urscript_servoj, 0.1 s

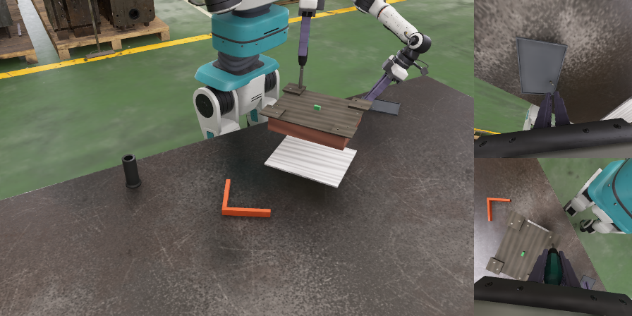R joints 103 36 -83 117 -73 99 -131, 357 -117 322, -2 -1 -100, -56 83 0, 27. L joints 57 40 -71 66 -86 92 59, 434 242 44, -40 -31 -86, 60 -80 1, 8. Torso joints 408. Base. Camera 1045 -1125 802, -56 58 -59, 72 69 0
servoj([1.7964, 0.6217, -1.4466, 2.0409, -1.2732, 1.7249, -2.2849]) # right
rq_move(202) # right
servoj([0.9928, 0.6897, -1.2332, 1.1499, -1.4949, 1.6078, 1.0316]) # left
rq_move(239) # left
set_torso([0.408])
set_base([0.000, 0.000, 0.0000])

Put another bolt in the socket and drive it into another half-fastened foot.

servoj([1.7970, 0.6200, -1.4453, 2.0363, -1.2663, 1.7286, -2.2865]) # right
rq_move(255) # right
servoj([0.9922, 0.6910, -1.2329, 1.1520, -1.4949, 1.6070, 1.0322]) # left
rq_move(237) # left
set_base([0.000, 0.000, -0.0004])
